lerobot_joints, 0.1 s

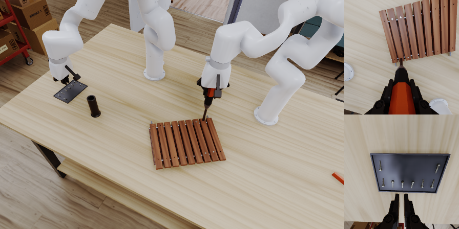R joints -23 16 -21 131 -7 30 -125, 389 -677 61, -5 -17 -98, 100 -4 -4, 9. L joints 37 -22 14 137 6 65 -109, 280 47 236, 0 1 -100, 40 -92 -1, 30. Camera 958 134 887, -59 -21 -78, -42 90 8
{"right_j1.pos": -23.4, "right_j2.pos": 15.6, "right_j3.pos": -20.6, "right_j4.pos": 130.9, "right_j5.pos": -7.0, "right_j6.pos": 30.0, "right_j7.pos": -124.9, "right_grip.pos": 10, "left_j1.pos": 36.6, "left_j2.pos": -22.2, "left_j3.pos": 14.1, "left_j4.pos": 136.8, "left_j5.pos": 5.6, "left_j6.pos": 65.1, "left_j7.pos": -109.0, "left_grip.pos": 34}

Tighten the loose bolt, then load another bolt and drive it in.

{"right_j1.pos": -23.4, "right_j2.pos": 15.6, "right_j3.pos": -20.6, "right_j4.pos": 130.9, "right_j5.pos": -7.0, "right_j6.pos": 30.1, "right_j7.pos": -124.9, "right_grip.pos": 11, "left_j1.pos": 36.7, "left_j2.pos": -22.2, "left_j3.pos": 14.0, "left_j4.pos": 137.9, "left_j5.pos": 5.8, "left_j6.pos": 63.9, "left_j7.pos": -109.2, "left_grip.pos": 0}
